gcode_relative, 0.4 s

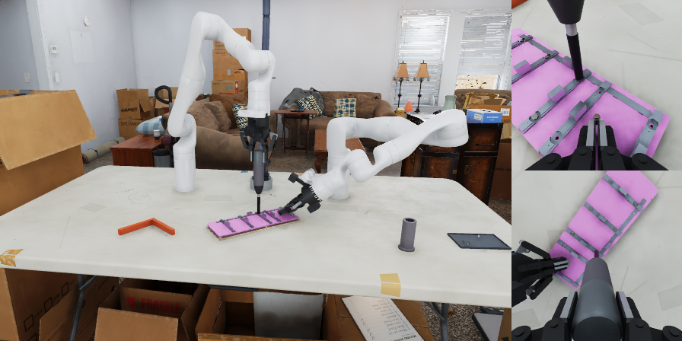R 346 32 236, 0 0 -100, -26 -97 0, 37. L 346 125 39, -20 -77 -61, -97 26 0, 2. Camera 1583 190 542, -95 -13 -28, -13 99 0

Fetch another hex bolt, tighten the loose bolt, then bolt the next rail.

T1 G91 G1 X0.0 Y-1.1 Z-4.6 A0.0 B0.0 C0.0 S0.0
T2 G91 G1 X0.0 Y0.0 Z0.0 A0.0 B0.0 C0.0 S0.0
